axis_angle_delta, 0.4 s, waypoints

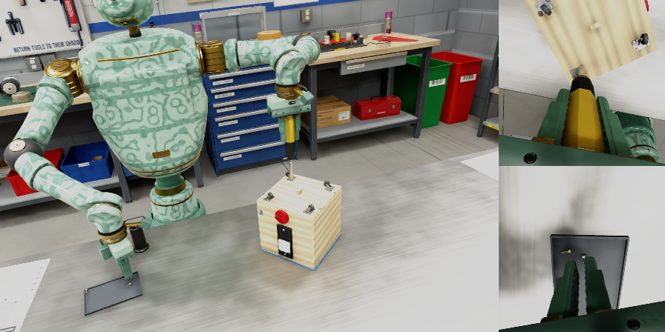R 498 -146 49, 0 0 -100, 93 38 0, 9. L 423 372 322, 0 -1 -100, 0 -100 1, 28. Base. Camera 1318 51 730, -87 19 -46, 26 96 -9

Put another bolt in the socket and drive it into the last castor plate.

right position: 0.0 0.0 0.0; gripper: 0.9
left position: -0.1 -0.1 -0.4; rotation: 0.10 0.99 0.06 0.3; gripper: 0.0
base: 0.0 0.0 0.0
